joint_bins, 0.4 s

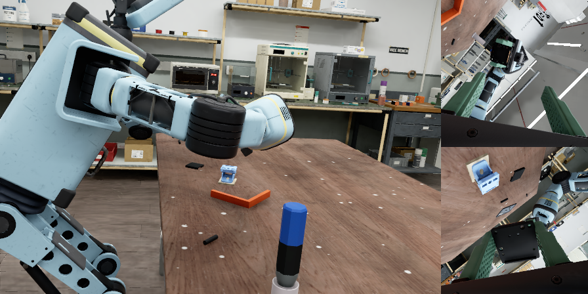R joints 108 64 -83 110 -38 48 -42, 475 -149 183, -1 91 -41, -88 19 43, 51. L joints 67 32 -33 103 -59 55 60, 506 47 215, 0 -100 1, 50 1 87, 75. Torso joints 353. Base. Camera 5 -1199 422, 35 91 -23, 94 -34 7

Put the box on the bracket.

100 87 147 116 155 95 107 86 128 128 128 128 128 128 128 175 128 128 128 128
